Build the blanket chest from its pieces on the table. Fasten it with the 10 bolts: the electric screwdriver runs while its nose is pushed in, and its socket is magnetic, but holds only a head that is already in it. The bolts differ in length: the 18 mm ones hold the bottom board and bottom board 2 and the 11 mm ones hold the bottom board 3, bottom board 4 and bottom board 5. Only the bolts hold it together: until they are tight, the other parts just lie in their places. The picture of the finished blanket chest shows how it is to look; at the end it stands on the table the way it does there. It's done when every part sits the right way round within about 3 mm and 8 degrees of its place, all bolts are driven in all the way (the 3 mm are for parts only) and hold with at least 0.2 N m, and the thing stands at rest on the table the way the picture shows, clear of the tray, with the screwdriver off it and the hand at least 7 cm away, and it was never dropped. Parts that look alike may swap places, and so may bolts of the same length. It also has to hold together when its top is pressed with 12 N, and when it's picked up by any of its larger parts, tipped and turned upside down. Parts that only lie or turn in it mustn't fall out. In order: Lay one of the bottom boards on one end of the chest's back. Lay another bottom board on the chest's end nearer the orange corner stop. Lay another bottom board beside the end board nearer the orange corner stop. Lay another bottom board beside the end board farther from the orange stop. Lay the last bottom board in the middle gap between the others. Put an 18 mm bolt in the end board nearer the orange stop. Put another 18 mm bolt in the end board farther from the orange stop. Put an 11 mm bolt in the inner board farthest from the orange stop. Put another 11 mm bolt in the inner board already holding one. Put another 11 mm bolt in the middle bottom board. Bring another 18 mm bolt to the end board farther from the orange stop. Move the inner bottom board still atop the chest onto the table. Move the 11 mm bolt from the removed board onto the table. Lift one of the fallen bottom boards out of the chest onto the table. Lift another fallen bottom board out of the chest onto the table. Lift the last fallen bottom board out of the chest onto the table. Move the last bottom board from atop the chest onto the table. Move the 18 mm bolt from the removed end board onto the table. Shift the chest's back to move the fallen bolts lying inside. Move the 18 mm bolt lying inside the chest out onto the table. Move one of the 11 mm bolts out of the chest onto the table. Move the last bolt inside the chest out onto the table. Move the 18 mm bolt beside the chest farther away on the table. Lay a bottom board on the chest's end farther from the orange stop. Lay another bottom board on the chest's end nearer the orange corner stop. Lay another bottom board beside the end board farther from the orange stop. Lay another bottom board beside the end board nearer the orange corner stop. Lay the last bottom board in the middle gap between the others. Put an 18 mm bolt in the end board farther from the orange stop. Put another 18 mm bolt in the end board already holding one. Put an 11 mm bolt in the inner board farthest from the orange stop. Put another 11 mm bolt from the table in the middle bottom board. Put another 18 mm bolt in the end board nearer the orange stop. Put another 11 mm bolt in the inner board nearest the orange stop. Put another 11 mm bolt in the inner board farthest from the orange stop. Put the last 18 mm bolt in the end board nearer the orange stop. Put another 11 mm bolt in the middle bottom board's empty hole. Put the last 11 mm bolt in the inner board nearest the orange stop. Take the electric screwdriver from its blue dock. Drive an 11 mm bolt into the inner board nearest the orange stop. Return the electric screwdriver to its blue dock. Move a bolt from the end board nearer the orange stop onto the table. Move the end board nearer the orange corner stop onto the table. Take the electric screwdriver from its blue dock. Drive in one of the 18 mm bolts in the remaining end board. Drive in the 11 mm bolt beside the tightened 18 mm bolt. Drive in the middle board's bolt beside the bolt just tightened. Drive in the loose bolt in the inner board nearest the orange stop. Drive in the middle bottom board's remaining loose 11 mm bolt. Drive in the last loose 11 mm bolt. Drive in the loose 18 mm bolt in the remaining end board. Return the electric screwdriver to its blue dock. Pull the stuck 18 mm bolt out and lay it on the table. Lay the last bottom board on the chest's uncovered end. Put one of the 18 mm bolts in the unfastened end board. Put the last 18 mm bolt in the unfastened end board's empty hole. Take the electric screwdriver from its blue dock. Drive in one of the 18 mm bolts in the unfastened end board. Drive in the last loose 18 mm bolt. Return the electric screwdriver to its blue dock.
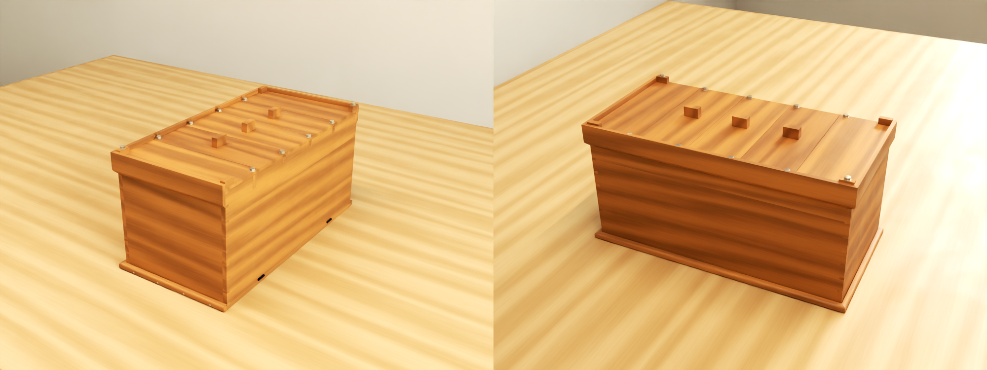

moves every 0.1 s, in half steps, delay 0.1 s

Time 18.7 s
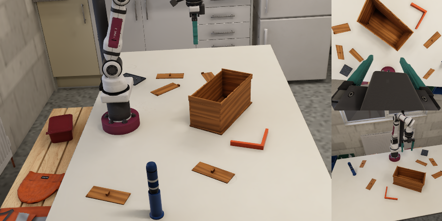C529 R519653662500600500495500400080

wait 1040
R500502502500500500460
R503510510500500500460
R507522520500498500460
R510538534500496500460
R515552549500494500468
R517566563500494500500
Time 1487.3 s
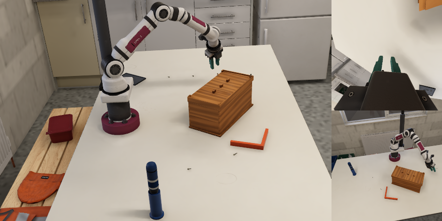C529 R542718739504583556416532457022

R441556585528498529500
R438556581528498531500
R436554580528496535500
R436548576528496539500
R444540567524494541500
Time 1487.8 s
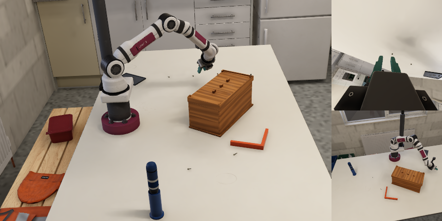C529 R528731758483568571410518461022

R457534556522494537500
R470524540516496527500
R481514525511498517500
R491506513507498510500
hold
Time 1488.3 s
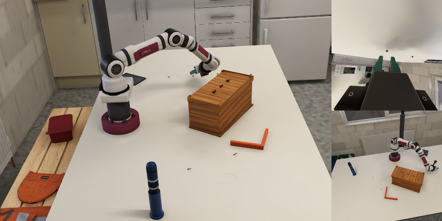C529 R520737769465551579409501459022

hold
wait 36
R500500500500500500488
R500502502
R500504504
R498506506
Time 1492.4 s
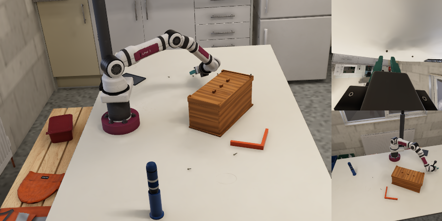C529 R520737769464550579409501458020

R496510508
R496514508
R496516508
R496514506
R500512504
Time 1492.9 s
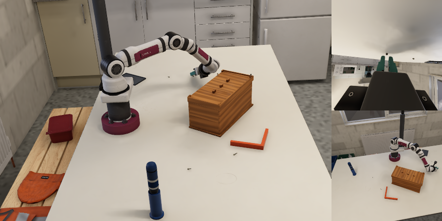C529 R519740771464550579409500458010

R500508502
R500506502
hold
hold
R500500500500500500490
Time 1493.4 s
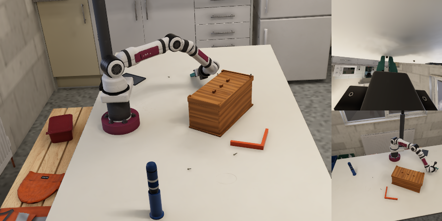C529 R519742772464550579409501458010

hold
hold
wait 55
R500498500
R500492498
R502484494498502496500
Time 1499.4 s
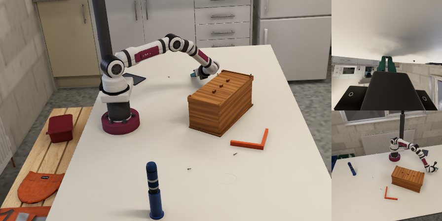C529 R519742772464550579409501458006

R505472486493502488500
R508460471489502481500
R511450451482502473500
R512444435478502465500
R514442421474502463500
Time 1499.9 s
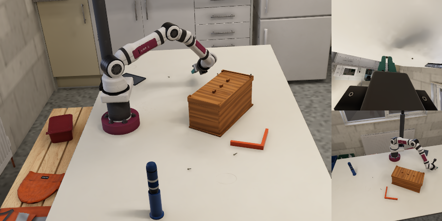C529 R520734766474560576409510461006

R515444411470500466500
R519446405468500468500
R521448405468498470500
R521448405469498474500
R521450401467498476500
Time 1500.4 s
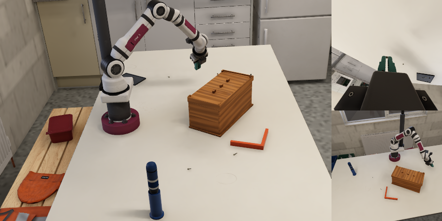C529 R525718741499582557415529456006

R520454397465498478500
R520456395465496480500
R520458397463496482500
R520460395461496484500
R520464391457496486500
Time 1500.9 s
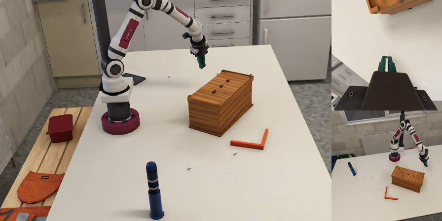C529 R530708717513593535422531446006

R520470389453496489500
R520476391449494491500
R519482399448494493500
R515494413452496497500
R510506431458496498500
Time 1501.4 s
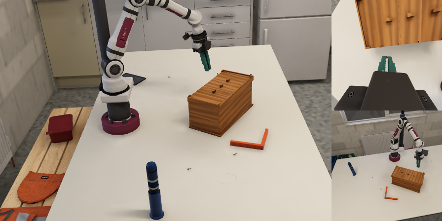C529 R534701690522598498427515433006

R506516458470498500500
R503522478482498499500
R501518490
R500512496498500500500
hold
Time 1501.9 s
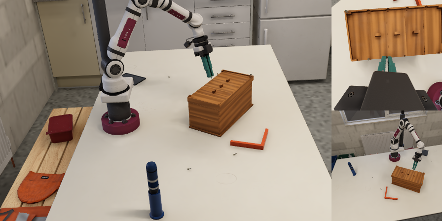C529 R536704680523595477429500430006

R500502500
hold
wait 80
R498500500502500498500
R498502502504500496500
R498504500504500496500
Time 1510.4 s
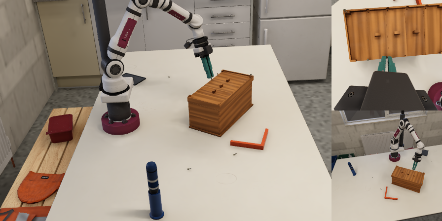C529 R535705680523595477429500430006

R500506500504500496500
R500508500
R502506500
R500506500
hold
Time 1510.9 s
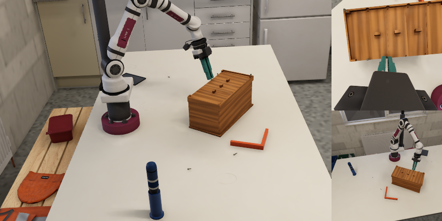C529 R535707680526595480429504430006

R500504498
hold
hold
hold
hold
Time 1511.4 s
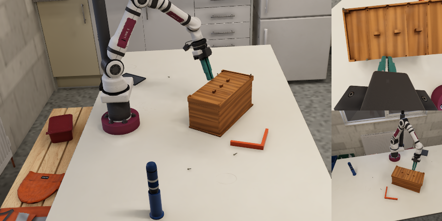C529 R535707680525595480429504430006

hold
R500500500500500500508
hold
R500502502
hold
R500502500500500500515
R500502498500500500506
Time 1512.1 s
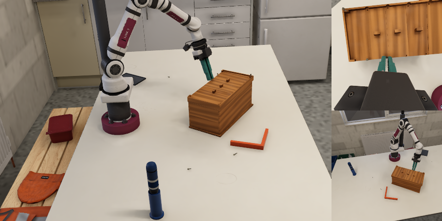C529 R535707680525595480429504430006

hold
R500500500
hold
hold
hold
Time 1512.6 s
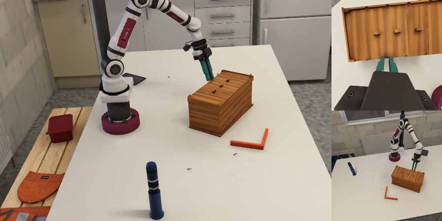C529 R535708680525595480429504430012

R500496500
R500492502
R500486502
R500480502
R500480502
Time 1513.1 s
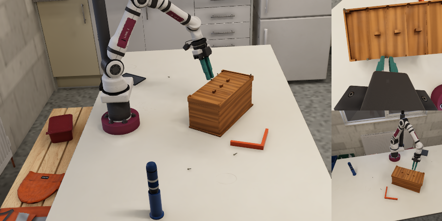C529 R535706680525595480429504430012

R498486500
R498492500
hold
hold
hold
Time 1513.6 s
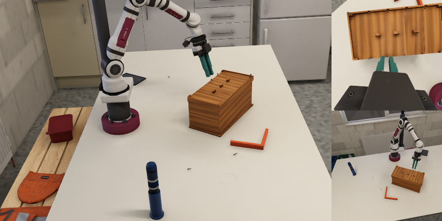C529 R535703680525595480429504430012

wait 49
R500500502502500500510
R497498510508500500500
R491498523516500499500
R482502541526500501500
R473510562536498502500
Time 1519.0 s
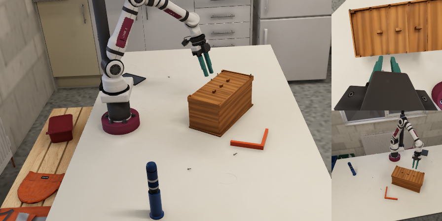C529 R534703683526596487429510431022

R464516582542498506500
R457522592544500508500
R451530597543500512500
R449538599541498514500
R449540597537498516500
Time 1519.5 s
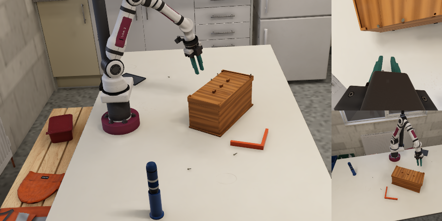C529 R523708705520596521428529437022

R449538593535498518500
R449540591531498520500
R451542591531498520500
R453540587529496522500
R453538585527496525500
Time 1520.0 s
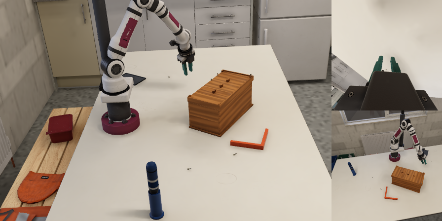C529 R510719729504588546423533445022

R453540589527496527500
R453542591526496529500
R451542591526494531500
R449540591524494535500
R449538587524494539500
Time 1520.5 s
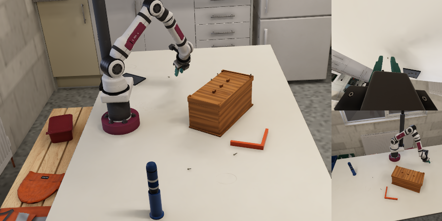C529 R497731754478573564418522448022

R450534581522492541500
R456526569518490541500
R465520554516492537500
R478514535512494527500
R487508519507496516500
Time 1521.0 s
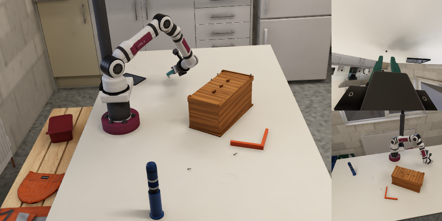C529 R487737769454554571417503444022

R494504508
R498500504502500502500
R500500500
hold
hold
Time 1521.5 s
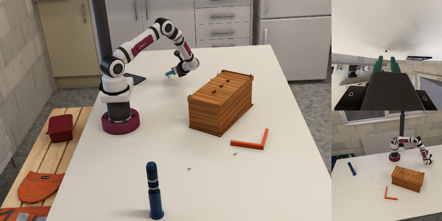C529 R486737771451550571418501443022

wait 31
R500500500500500500488
R500502502
R500506504
R498510508
R498512508500498500500
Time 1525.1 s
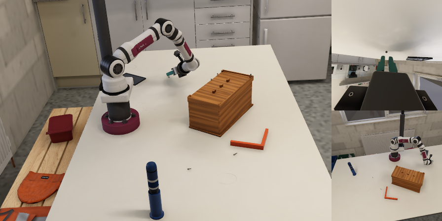C529 R486739772451550571418501443010

R496514508
R496514508
R496512506
R498510504500500500500
R500508502
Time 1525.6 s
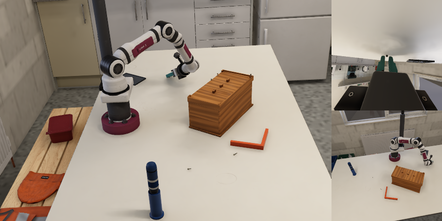C529 R485742773450550571419500442010

R500506500
hold
R500502500
R500502500500500500490
hold
hold
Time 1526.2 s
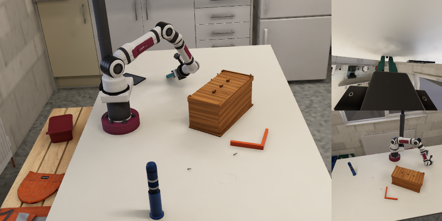C529 R486742774450549571419500442010

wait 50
R502500500
R502494498498500498500
R505484490498502492500
R511474479495506484500
R520468461489508475500
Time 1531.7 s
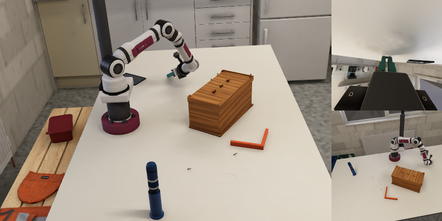C529 R486740772453552571418503443006

R529464440484510467500
R538458422480512463500
R541456412478512463500
R543456406476510465500
R545458403474508467500
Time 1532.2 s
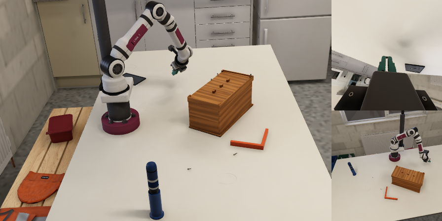C529 R495730754479573565416521450006

R543458404474506471500
R539456404475506475500
R537454402473506479500
R537454400471506480500
R540456398471506482500
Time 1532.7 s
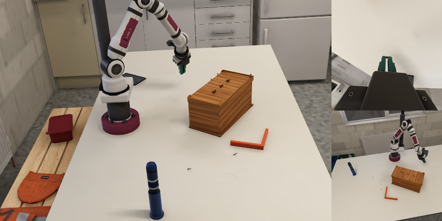C529 R505718729501587549419529450006

R543456400469506484500
R542458398467506486500
R538458396465506486500
R536460394465504488500
R536462390461504490500
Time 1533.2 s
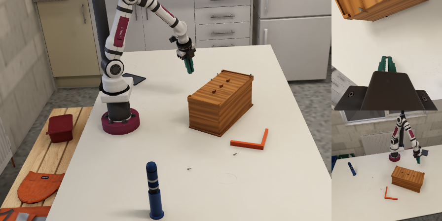C529 R515707703516596525420527446006

R536466390458506492500
R536472390454508495500
R533482400454508499500
R529494412456506500500
R522506433464504502500
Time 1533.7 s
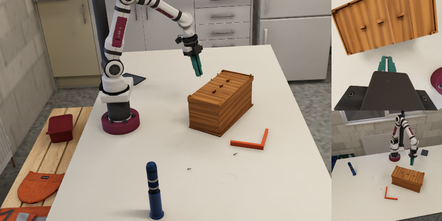C529 R524700677520598490419510442006

R514516455474504501500
R507518476484502501500
R503516490
R502510496
hold
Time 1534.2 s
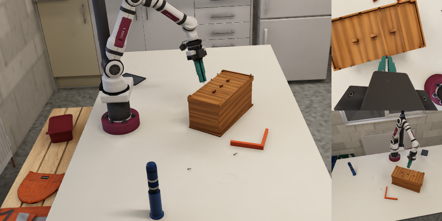C529 R526704668518595474418500443006

hold
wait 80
R500502498498500502500
R502504498498500506500
R502506498496500506500
R502506498496500504500
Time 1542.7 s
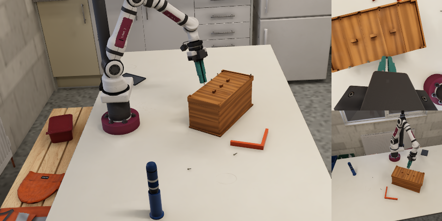C529 R526705668516595473418497443006

R500508500498500502500
R500510500
hold
R500504500
hold
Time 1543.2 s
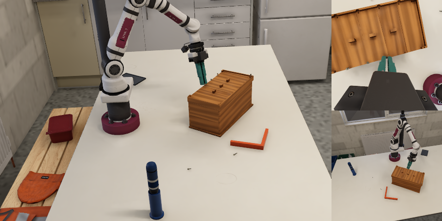C529 R527707668514595472418495443006

hold
hold
hold
hold
hold
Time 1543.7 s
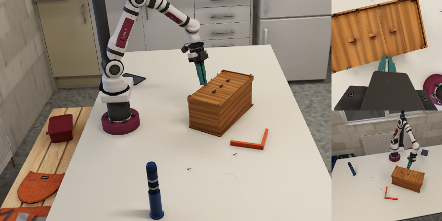C529 R527707668514595472418495443006

R500500500500500500509
hold
R500500500500500500515
R500500500500500500506
hold
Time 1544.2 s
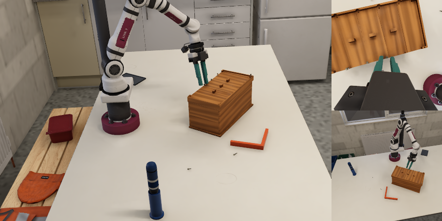C529 R527707668514595472418495443021

hold
hold
hold
hold
R500496500
